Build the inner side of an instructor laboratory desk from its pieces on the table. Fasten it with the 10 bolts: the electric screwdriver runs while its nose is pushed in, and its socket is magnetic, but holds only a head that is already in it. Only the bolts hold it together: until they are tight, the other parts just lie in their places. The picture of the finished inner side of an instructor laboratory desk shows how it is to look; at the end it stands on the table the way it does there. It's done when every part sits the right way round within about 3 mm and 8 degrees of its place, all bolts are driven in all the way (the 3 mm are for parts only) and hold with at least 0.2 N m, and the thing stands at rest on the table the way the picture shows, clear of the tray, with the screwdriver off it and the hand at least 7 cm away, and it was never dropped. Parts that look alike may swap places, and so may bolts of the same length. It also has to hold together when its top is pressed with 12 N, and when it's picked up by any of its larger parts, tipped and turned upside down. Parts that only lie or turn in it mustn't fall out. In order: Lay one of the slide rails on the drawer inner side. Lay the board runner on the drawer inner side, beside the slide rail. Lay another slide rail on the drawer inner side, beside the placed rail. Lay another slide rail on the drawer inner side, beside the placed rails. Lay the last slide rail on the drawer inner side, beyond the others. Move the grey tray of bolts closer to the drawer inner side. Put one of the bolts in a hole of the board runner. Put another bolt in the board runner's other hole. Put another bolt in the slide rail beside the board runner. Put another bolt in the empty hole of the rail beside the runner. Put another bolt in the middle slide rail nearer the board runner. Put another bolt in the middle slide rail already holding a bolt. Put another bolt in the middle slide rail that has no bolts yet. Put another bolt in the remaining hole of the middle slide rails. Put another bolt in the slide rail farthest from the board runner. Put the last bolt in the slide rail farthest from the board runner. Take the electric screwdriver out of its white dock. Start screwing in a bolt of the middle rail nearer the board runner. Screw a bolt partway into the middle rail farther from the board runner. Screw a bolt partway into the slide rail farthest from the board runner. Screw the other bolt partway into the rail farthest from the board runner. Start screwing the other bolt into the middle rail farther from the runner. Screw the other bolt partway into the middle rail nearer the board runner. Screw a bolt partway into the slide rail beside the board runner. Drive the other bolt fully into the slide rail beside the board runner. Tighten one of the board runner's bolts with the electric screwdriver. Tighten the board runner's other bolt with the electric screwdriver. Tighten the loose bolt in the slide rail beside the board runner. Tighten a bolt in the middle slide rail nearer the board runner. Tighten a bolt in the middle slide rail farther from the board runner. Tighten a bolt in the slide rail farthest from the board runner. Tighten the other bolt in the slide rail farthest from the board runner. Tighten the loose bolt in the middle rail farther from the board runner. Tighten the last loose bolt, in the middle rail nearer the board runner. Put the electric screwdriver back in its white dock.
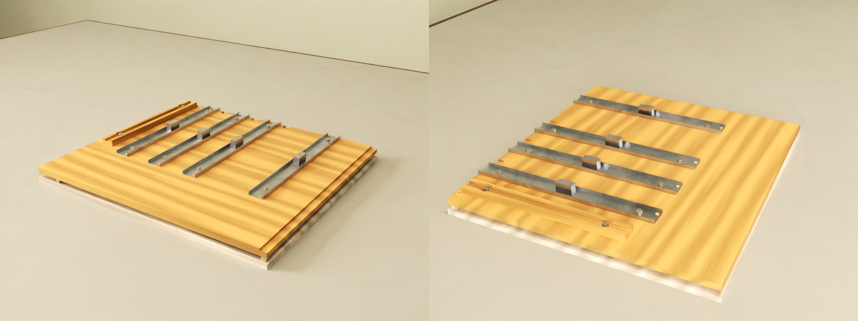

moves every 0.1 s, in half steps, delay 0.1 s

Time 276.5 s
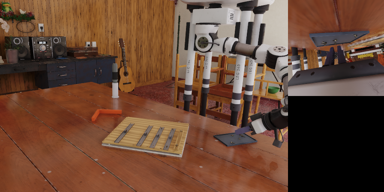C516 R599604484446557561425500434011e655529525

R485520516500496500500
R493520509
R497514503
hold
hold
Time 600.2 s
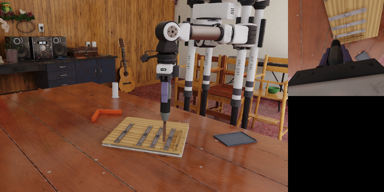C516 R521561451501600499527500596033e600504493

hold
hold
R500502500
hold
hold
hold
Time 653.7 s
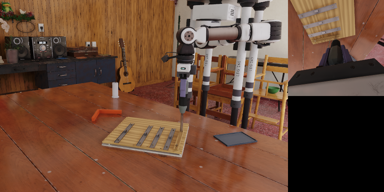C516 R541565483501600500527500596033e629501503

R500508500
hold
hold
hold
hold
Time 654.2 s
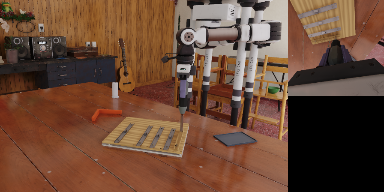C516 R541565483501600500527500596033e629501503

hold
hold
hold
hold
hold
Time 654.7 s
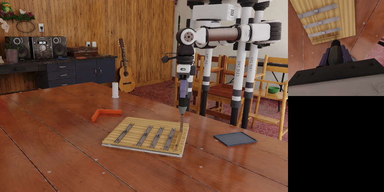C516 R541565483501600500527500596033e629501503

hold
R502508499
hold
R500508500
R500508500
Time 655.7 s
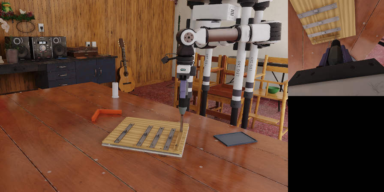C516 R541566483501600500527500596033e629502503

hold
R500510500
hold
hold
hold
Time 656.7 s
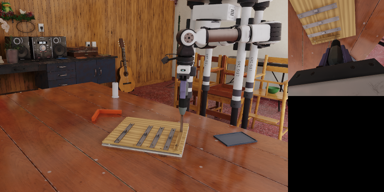C516 R541566483501600500527500596033e629502503

R500510500
hold
hold
hold
hold
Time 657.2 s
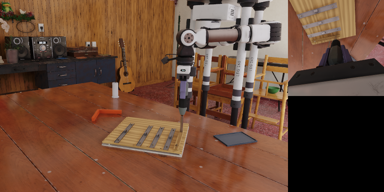C516 R541566483501600500527500596033e629502503

hold
hold
hold
hold
hold
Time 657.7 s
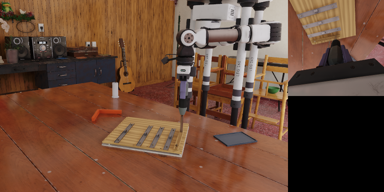C516 R541566483501600500527500596033e629502503

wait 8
R500502500
R500486500
R500472500
R502464499e499476503
R502466499
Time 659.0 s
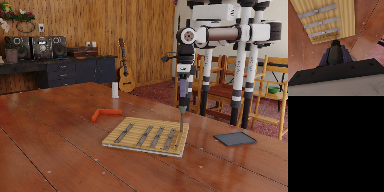C516 R541563483501600500527500596033e629499503

R500480500
hold
hold
R500496500
hold
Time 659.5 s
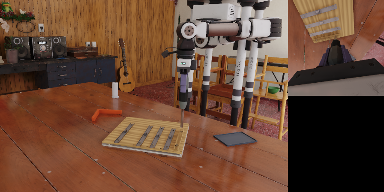C516 R541560483501600500527500596033e629498504

hold
R496498489
R490498469
R483500449
R476500432e461502481
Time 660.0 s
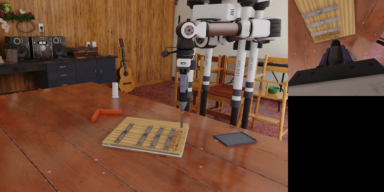C516 R540559479501600500527500596033e626499502

R473500423
R472498421
R476498426
R479498433e456502485
R483498444
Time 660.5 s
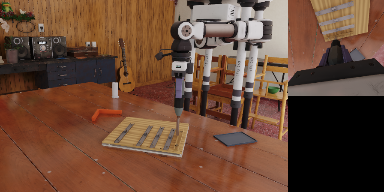C516 R533560459502600500527499596033e613501497

R485496456
R490496474
R496498489
hold
hold
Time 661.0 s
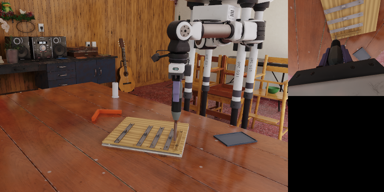C516 R530560451501600500527500596033e608501496

hold
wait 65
R507500497
R515504494
R513508495
R506506500
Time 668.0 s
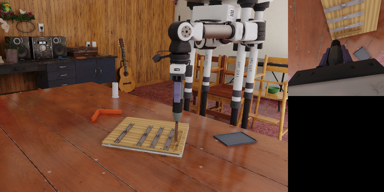C516 R532561451501600500527500596033e610502496

R501504502
R500502500
R500502500
R500502500
R500502500
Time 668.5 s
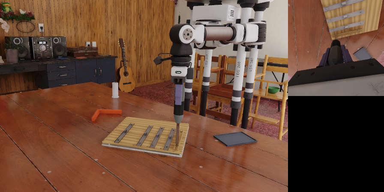C516 R532563451501600500527500596033e610503496

R500502500
R501502502e500494500
R501502502
R502502499
R500504500
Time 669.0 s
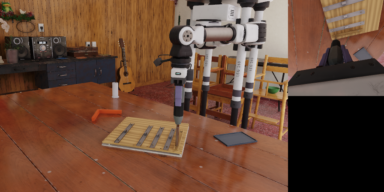C516 R532564451501600500527500596033e610503496

R500506500
R500510500
R500510500
R500510500
hold
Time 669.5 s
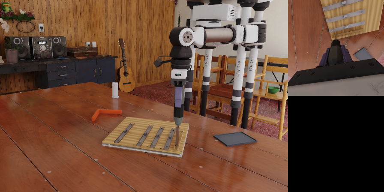C516 R532565451501600500527500596033e610503496

hold
hold
hold
hold
hold
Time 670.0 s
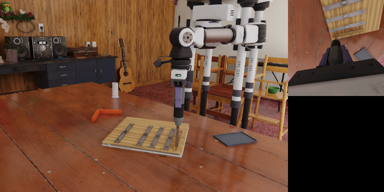C516 R532565451501600500527500596033e610504496

hold
hold
hold
hold
hold
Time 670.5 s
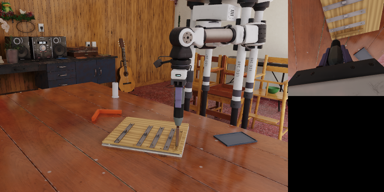C516 R532565451501600500527500596033e610504496

hold
hold
hold
hold
hold
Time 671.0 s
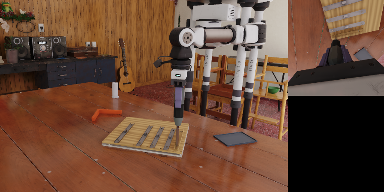C516 R532565451501600500527500596033e610504496

hold
hold
hold
hold
R500506500
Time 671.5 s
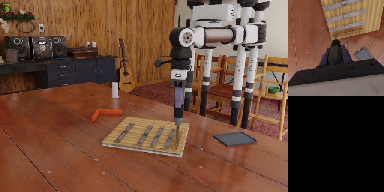C516 R532565451501600500527500596033e610504496

R500510500
R500512500
hold
hold
hold
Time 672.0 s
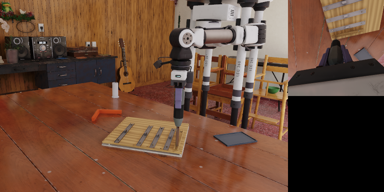C516 R532566451501600500527500596033e610504496

R500510500
hold
hold
hold
hold
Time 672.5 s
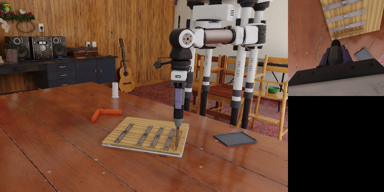C516 R532566451501600500527500596033e610504496

hold
hold
hold
hold
hold
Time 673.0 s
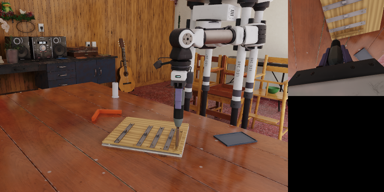C516 R532566451501600500527500596033e610504496

R500508500
hold
hold
hold
hold
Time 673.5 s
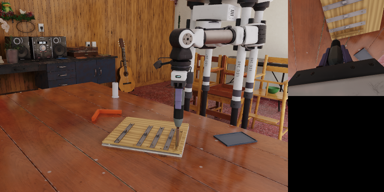C516 R532566451501600500526500596033e610504496

hold
R500500500
R500482500
R501470502
R501462502
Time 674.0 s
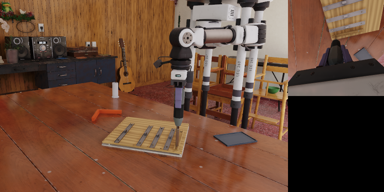C516 R532564451501600500527500596033e610503496

R492468501
R477482500e477486496
R461496500
R453498501
R458500501
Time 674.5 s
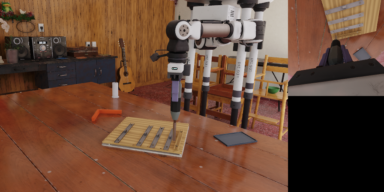C516 R527560451502600500527500596033e604501495

R467506502
R479508502
hold
hold
R500496500
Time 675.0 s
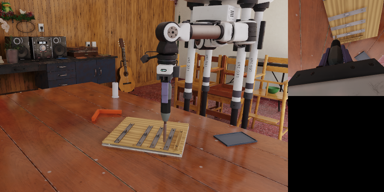C516 R521561451501600500527500596033e600502494

hold
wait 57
R504498499
R511506496
R515512494
R509510496
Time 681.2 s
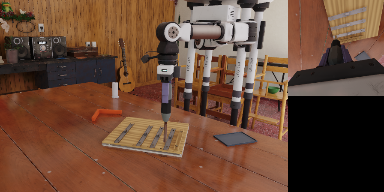C516 R522562451501600500527500596033e601503494

R504506499
R500504500
R500504500
R500502500
hold
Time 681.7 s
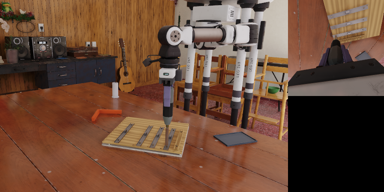C516 R523564450501600500527500596033e601504494

R503500501
R503502501
R500504500
R500504500
R500506500
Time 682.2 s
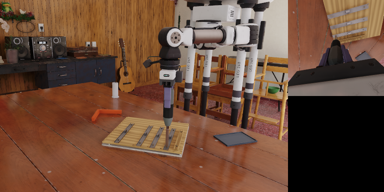C516 R523565450501600500527500596033e601505494

R500510500
R500512500
R500510500
hold
hold
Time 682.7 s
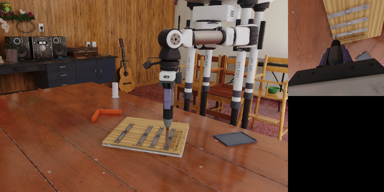C516 R523567450501600500527500596033e601506494

hold
hold
hold
hold
hold
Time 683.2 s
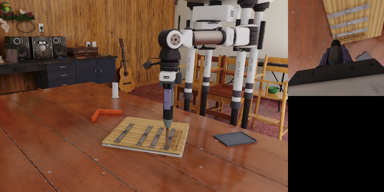C516 R523567450501600500527500596033e601506494

R500508500
R500510500
hold
R499510498
hold
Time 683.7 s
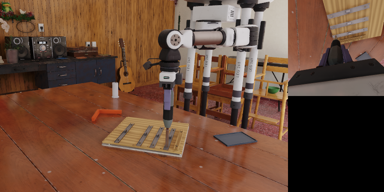C516 R523567450501600500527500596033e601506494

hold
R500508500
hold
R500508500
hold
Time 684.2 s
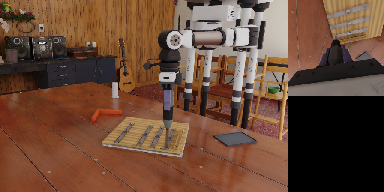C516 R523567450501600500526500597033e601506494

hold
hold
hold
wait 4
R500496500
R500480500
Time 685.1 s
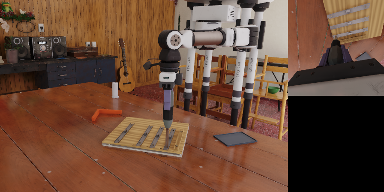C516 R523567450501600500527500596033e601506494

R500470500e499480503
R500460500
R486468503
R469484508
R451498512
